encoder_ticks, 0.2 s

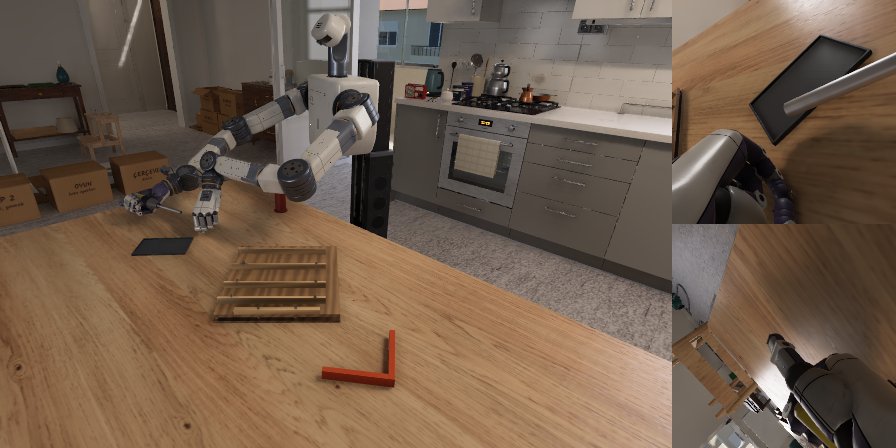R joints 68 4 -94 46 -22 -24 -86, 820 48 100, 80 45 39, 45 -1 -89, 0, tips 67 94 80, 21 40 81, 5 40 80, -11 39 78, -29 45 75. L joints 59 27 -73 88 29 -107 112, 597 184 -6, 0 0 -100, -50 -87 0, 0, tips 18 -40 105, 19 -54 106, 7 -44 66, -10 -42 59, -22 -40 53. Torso joints 607. Base. Camera 694 1377 564, -38 -82 -43, -91 42 1
2827,2088,975,2573,1792,1769,1073,0,67,94,80,21,40,81,5,40,80,-11,39,78,-29,45,75,2721,2350,1222,3047,2374,833,3317,0,18,-40,105,19,-54,106,7,-44,66,-10,-42,59,-22,-40,53,607,0,0,2048

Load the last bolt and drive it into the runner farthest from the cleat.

2831,2090,971,2577,1809,1769,1065,0,65,95,81,21,40,77,5,40,74,-12,39,72,-29,45,74,2665,2330,1304,3047,2302,809,3263,0,18,-43,104,19,-51,105,7,-44,67,-10,-43,58,-21,-40,53,606,0,0,2048
